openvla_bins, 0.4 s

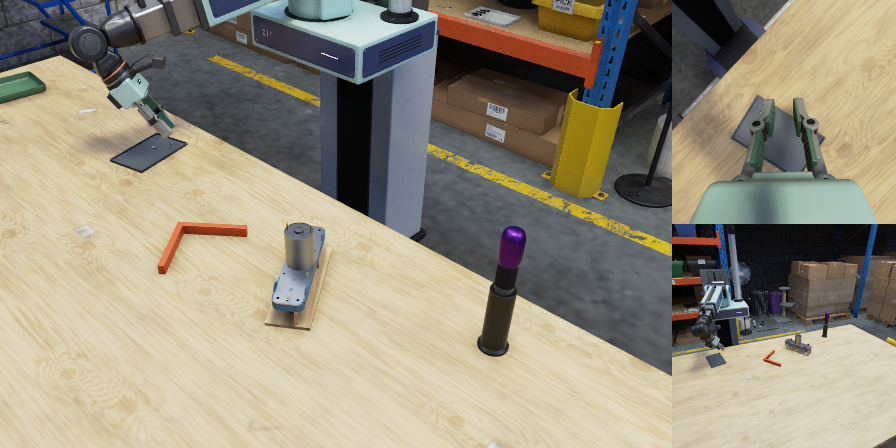R -371 -212 1464, 56 66 50, 5 57 -82, 23. Base. Camera 753, 0 -81 -58

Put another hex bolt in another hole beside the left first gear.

127 127 145 120 210 150 62 128 128 128
